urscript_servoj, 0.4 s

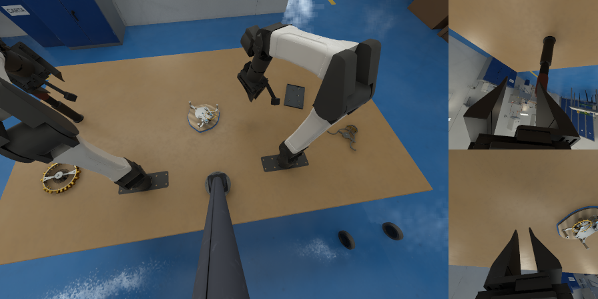R joints 20 0 106 62 88 -9, 326 -203 111, 19 11 -98, -49 87 0, 23. L joints -35 2 88 47 90 10, 401 525 219, 56 38 -74, -66 74 -12, 58. Camera -103 -9 621, 38 -6 -92, -15 -99 0
servoj([0.3543, 0.0036, 1.8449, 1.0771, 1.5366, -0.1561]) # right
rq_move(178) # right
servoj([-0.6024, 0.0369, 1.5365, 0.8248, 1.5669, 0.1679]) # left
rq_move(57) # left

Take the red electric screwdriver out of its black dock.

rq_move(176) # right
servoj([-0.7317, 0.1154, 1.5123, 0.6852, 1.5650, 0.0042]) # left
